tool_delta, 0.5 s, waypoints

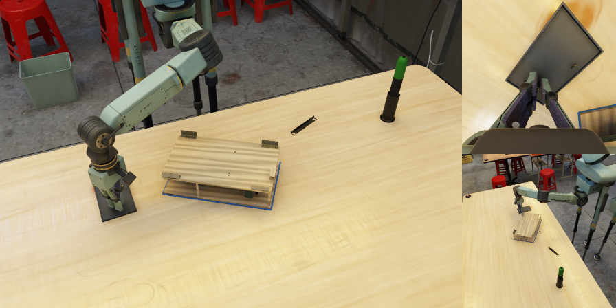R -340 931 815, 0 100 0, 47 0 88, 6. Base. Camera 1713, -2 68 73, 100 3 0

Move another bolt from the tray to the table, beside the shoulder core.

R452580403500500534494
